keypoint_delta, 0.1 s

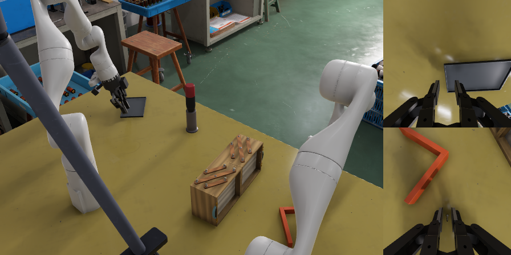R 338 915 903, -34 91 -24, -58 0 82, 16. L -311 890 1361, 28 96 -2, 8 0 100, 30. Camera 945, -2 60 80, 100 4 0

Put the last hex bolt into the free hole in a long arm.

R501495501
